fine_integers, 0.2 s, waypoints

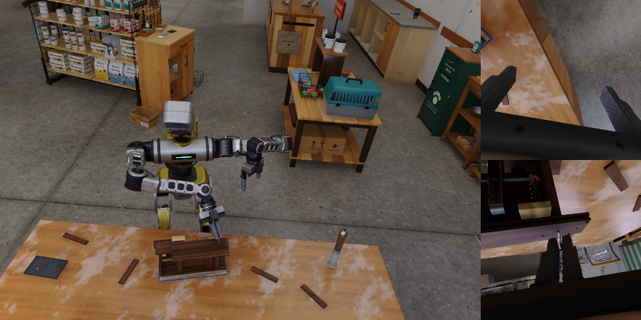R 513 117 186, 69 23 -69, -29 96 4, 6. L 299 301 300, 0 1 -100, -65 76 1, 110. Base. Camera 1526 -77 1346, -79 20 -58, 20 98 8
51327,11653,18625,-3238,23153,1901,600,29936,30146,29985,10827,-29489,-114,11000,0,0,0

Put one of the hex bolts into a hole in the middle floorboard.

51330,11644,18326,-3179,23178,2043,0,29934,30150,29986,10828,-29488,-114,11000,2,-4,-2
